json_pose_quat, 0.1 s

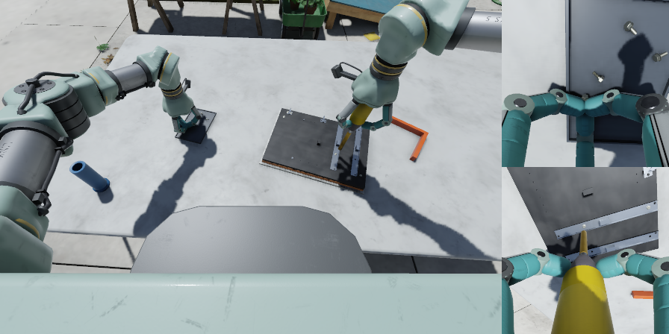R 488 -271 927, 0 -2 -100, 41 -91 1, 28, tips 0 -24 132, 18 9 132, -20 10 132. L 617 228 764, 0 0 -100, 29 -96 0, 0, tips 0 7 133, 7 -4 133, -6 -4 133. Base. Head 0 59. Camera 96 -1 1353, 52 0 -86, 0 -100 0
{"right": {"position": [0.488, -0.271, 0.927], "rotation": [0.008, 0.978, 0.209, -0.004], "gripper": 0.028, "thumb": [0.000, -0.024, 0.132], "index": [0.018, 0.009, 0.132], "middle": [-0.020, 0.010, 0.132]}, "left": {"position": [0.617, 0.228, 0.764], "rotation": [0.000, 0.989, 0.146, 0.001], "gripper": 0.000, "thumb": [0.000, 0.007, 0.133], "index": [0.007, -0.004, 0.133], "middle": [-0.006, -0.004, 0.133]}, "base": [0.000, 0.000, 0.000], "head": [0.001, 1.021]}

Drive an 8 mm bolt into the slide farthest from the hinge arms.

{"right": {"position": [0.487, -0.271, 0.928], "gripper": 0.013, "thumb": [0.000, -0.003, 0.118], "index": [-0.006, -0.006, 0.110], "middle": [0.005, -0.006, 0.109]}, "left": {"thumb": [0.000, 0.004, 0.130], "index": [0.001, -0.001, 0.129], "middle": [-0.001, -0.001, 0.129]}, "head": [0.002, 1.021]}
